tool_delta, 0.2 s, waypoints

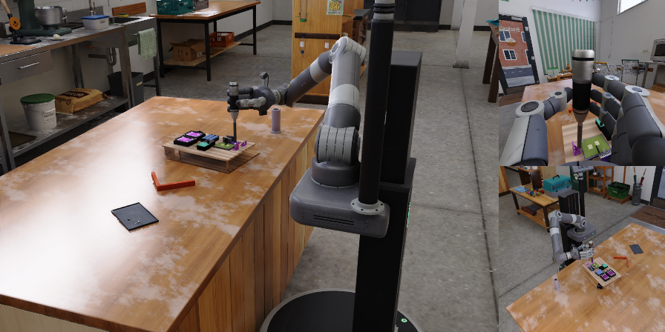R -57 519 1821, -75 -10 -65, -66 8 75, 28, tips 0 -27 176, 30 24 178, 0 24 177, -30 24 178. Base. Camera 751, -1 39 92, 100 2 0

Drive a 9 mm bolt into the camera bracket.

R490500499501500500486t500527489i500486496m500487496r500486495 B500500500
